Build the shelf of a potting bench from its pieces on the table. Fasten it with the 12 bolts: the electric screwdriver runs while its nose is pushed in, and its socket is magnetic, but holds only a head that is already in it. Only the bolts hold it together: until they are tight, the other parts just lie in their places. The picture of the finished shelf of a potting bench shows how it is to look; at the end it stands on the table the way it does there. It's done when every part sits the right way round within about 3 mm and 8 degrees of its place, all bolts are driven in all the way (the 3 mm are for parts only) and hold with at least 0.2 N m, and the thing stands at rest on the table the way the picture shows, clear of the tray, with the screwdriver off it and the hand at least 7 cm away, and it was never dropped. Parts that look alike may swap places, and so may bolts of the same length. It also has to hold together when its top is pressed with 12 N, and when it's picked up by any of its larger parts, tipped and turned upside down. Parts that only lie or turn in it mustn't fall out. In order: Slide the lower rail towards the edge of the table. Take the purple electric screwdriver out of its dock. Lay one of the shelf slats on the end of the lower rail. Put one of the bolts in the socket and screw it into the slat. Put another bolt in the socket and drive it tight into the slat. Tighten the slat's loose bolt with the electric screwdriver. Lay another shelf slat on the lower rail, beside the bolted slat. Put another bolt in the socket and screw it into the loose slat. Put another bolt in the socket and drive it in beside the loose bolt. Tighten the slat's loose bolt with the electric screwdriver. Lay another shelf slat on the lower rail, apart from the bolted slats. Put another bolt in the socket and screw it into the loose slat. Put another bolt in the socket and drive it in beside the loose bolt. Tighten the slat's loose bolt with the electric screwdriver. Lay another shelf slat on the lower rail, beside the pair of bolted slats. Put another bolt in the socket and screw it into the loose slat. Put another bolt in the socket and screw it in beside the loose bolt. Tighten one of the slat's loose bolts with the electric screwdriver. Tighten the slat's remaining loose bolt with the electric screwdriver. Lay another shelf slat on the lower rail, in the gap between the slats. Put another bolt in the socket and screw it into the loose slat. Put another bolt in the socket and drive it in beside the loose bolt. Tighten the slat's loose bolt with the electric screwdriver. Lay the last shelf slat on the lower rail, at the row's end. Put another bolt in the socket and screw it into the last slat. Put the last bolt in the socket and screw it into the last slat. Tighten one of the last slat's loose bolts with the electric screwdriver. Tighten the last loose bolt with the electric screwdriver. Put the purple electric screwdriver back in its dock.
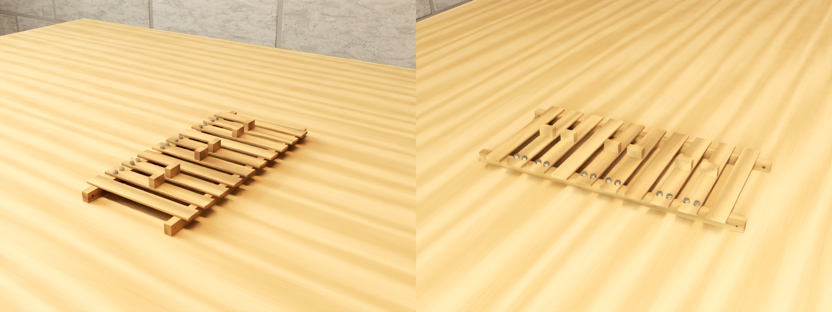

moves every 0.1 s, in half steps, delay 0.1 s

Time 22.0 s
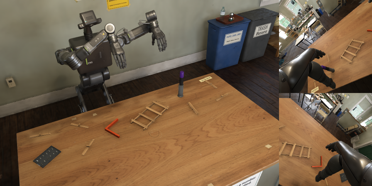C537 R462697609500600500546500411096t515488623i521606624m504606625r487607622l472604602e385683595 L523699663500600501454499589096t515512623i521394624m504394625r487393622l472396602e516692750

B508553529
B507550528
B506545525
B505536520
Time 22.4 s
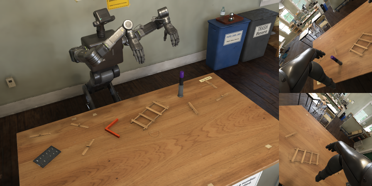C537 R490697622500600500553500415096t515488623i521606624m504606625r487607622l472604602e414683602 L547699682499600500447499585096t515512623i521394624m504394625r487393622l472396602e531692767

B503525514
B502513507
hold
hold
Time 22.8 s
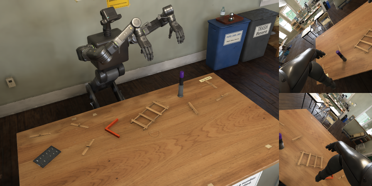C537 R501697629500600500556500417096t515488623i521606624m504606625r487607622l472604602e428683606 L556699691499600500444499583096t515512623i521394624m504394625r487393622l472396602e538690777

R497500499
hold
hold
hold
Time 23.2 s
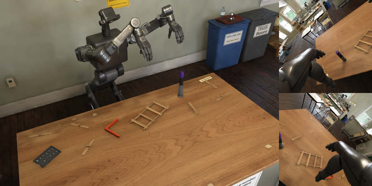C537 R500697628500600500556500417096t515488623i521606624m504606625r487607622l472604602e429683607 L555699690500600501444499583096t515512623i521394624m504394625r487393622l472396602e538691777

hold
hold
hold
hold
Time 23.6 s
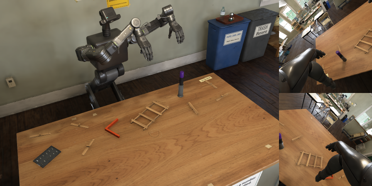C537 R500697628500600500556500417096t515488623i521606624m504606625r487607622l472604602e429683607 L555699690500600500444499583096t515512623i521394624m504394625r487393622l472396602e538691777

hold
hold
hold
Ri498500500m500487500r500495501
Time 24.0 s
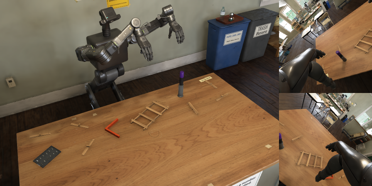C537 R500697628500600500556500417096t515488623i521606624m504606625r487607622l472604602e429683607 L555699690500600500444499583096t515512623i521394624m504394625r487393622l472396602e538692777

Ri496500500m500461491r500472499l501485506
Ri495500500m501443468r501440477l505454502
Rm502453453r502441452l507437478
Ri498500500m502476459r505465447l506452454
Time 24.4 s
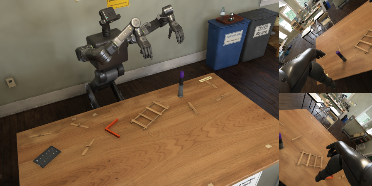C537 R500697628500600500556500417078t515488623i517605624m505556606r485560612l473572609e429683607 L555699690500600500444499583096t515512623i521394624m504394625r487393622l472396602e538691777

Rr503492467l504480457
Rr500499491
Rr500500498l501500496
Rr499500498l501501497
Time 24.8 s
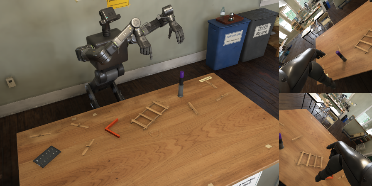C537 R500697628500600500556500417072t515488623i516605624m506543574r490539569l479538562e429683607 L555699690500600500444499583096t515512623i521394624m504394625r487393622l472396602e538692777

hold
Rl500501498
hold
R497502499500498500500t500504501i500496501
R498512497500492500500t500510501i500491501e493504492
R500530493500484500500t500511501i500489501e481506483
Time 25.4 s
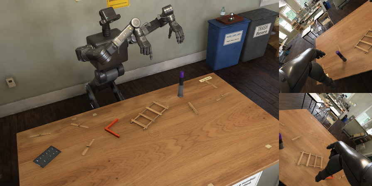C537 R500697628500600500556500417070t515488623i516604624m506543574r490540566l479539560e429683607 L555699690500600500444499583096t515512623i521394624m504394625r487393622l472396602e538692777

R505550488500474500500t500512500i499487497e469508474
R508564486500466500500t500510495i499487489e461510469
R510566485502462499500t500512488i501486483e458510471
R510570485502460499500t500512483i501489486
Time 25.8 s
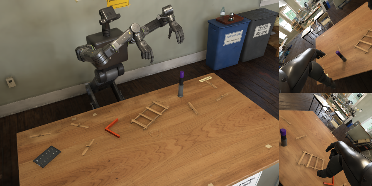C537 R501706626500600500569500427046t515504624i515587622m506543574r490540566l479539560e423685602 L555699690500600500444499583096t515512623i521394624m504394625r487393622l472396602e539691777

R509574483500460500500t501509487i502490493
R510566485499460498500t500508493i500497498e477550476
R508574486502460499500t500504498i500496500
R508574486502460499500t500504499i500498500
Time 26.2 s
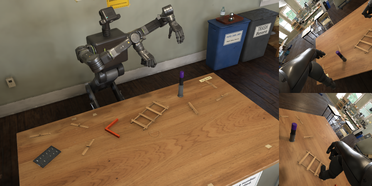C537 R504720623499600500586500448027t516517607i517574608m506543574r490540566l479539560e417692596 L555699690500600500444499583096t515512623i521394624m504394625r487393622l472396602e539692777

R509576483502460499500t500501499i500498499
R510572481499460498500t501506498i501494498m500500498r500501498l500500498
R509570483499460498500t501511497i502490496m500500497r500500497
R509572483500460500500t501512497i502489496m500500497l501500497
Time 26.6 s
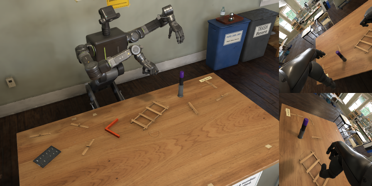C537 R506735620500600500596500474021t516521606i517571607m506543574r490540566l479539559e413704593 L555699690500600500444499583096t515512623i521394624m504394625r487393622l472396602e539692777

R510572485502460499500t500498501i499504502m500500502r500500502l500500501
R510572485502462499500m500500502r500500502
R508570486500462500500l500500502
R508570486499460498500m500501501e503542501
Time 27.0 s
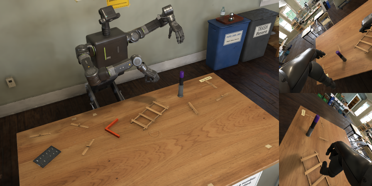C537 R508749617499600501600501501015t517525606i517568607m506543574r490540565l478539559e411714593 L555699690500600500444499583096t515512623i521394624m504394625r487393622l472396602e539692777

R508570486499458498500i500501500
R509574483502460499500
R510568485502460499500
R508574486500460500500
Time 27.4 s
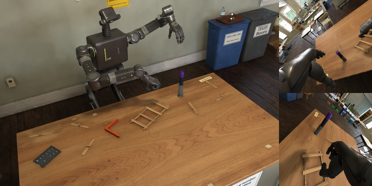C537 R511764614499600501596500528020t517522606i517571608m506544575r490540566l478539559e412723594 L555699690500600500444499583096t515512623i521394624m504394625r487393622l472396602e539692777

R510572485499460498500
R510570485499460498500
R510572485499460498500
R508570486499460498500
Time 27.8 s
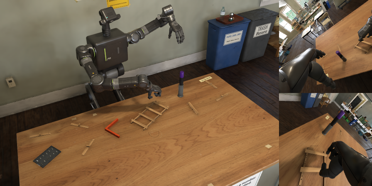C537 R513778611499600501585500552020t517522606i517571608m506544575r490540566l478539559e417732598 L555699690500600500444499583096t515512623i521394624m504394625r487393622l472396602e539692777

R508570486500460500500
R507562489500464500500
R505546493499474498500e547500533
R501530495497482499500
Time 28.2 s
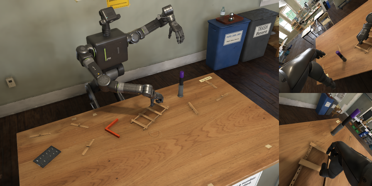C537 R515792608499600502569499573020t517522606i517571608m506544575r490540566l478539559e427737607 L555699690500600500444499583096t515512623i521394624m504394625r487393622l472396602e539692777

hold
hold
hold
hold
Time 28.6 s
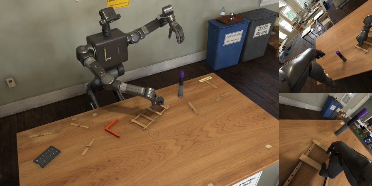C537 R516796608499600501562500578020t517522606i517571608m506544575r490540566l478539559e431736610 L555699690500600500444499583096t515512623i521394624m504394625r487393622l472396602e538691777

hold
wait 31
R494502497
R487510489
R481520483e491502492
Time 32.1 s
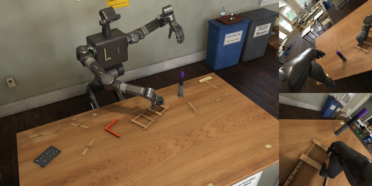C537 R515797607499600500563500578020t517522606i517571608m506544575r490540566l478539559e431736609 L555699690500600500444499583096t515512623i521394624m504394625r487393622l472396602e538691777

R478526478
R482526481
R486522487
R493520495
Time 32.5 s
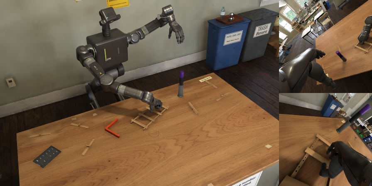C537 R512802603499600501563500578020t517522606i517571608m506544575r490540566l478539559e429737608 L555699690500600500444499583096t515512623i521394624m504394625r487393622l472396602e538692777

R496518500
R498514501
hold
hold
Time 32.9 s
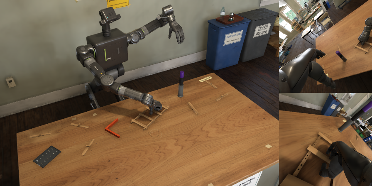C537 R512805603499600501563500578020t517522606i517571608m506544575r490540566l478539559e430739610 L555699690500600500444499583096t515512623i521394624m504394625r487393622l472396602e538692777

hold
Rt501505500i501494500
Rt501511500i501489500
Rt500502499i500498499m500500499
Rt500503499i500498498m500500497r500501498l500500498
